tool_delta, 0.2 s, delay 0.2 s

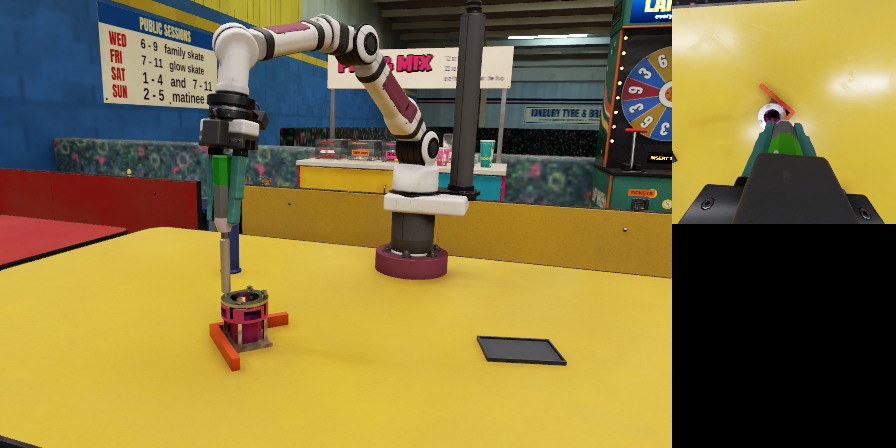R -165 137 730, -7 99 -13, -88 0 47, 28. Camera 340, 0 20 98, 100 -2 0

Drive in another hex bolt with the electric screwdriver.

R499500504499500500473
